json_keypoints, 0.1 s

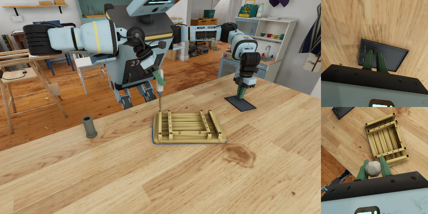R 460 -110 201, 32 40 -86, 78 -63 0, 30. L 574 347 32, 0 0 -100, 97 -26 0, 12. Base. Camera 1020 -490 506, -70 46 -55, 56 83 -1
{"right": {"points": [421.7, -157.8, 304.1, 440.8, -94.3, 201.0, 479.8, -125.8, 201.0]}, "left": {"points": [573.5, 346.6, 151.6, 589.1, 342.3, 31.6, 558.0, 350.7, 31.6]}, "base": [0.0, 0.0, 0.000]}

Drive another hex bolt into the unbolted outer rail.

{"right": {"points": [421.0, -158.9, 301.4, 451.7, -104.9, 198.2, 467.3, -117.5, 198.2]}, "left": {"points": [573.3, 346.6, 151.9, 588.9, 342.4, 31.9, 557.7, 350.7, 31.9]}}
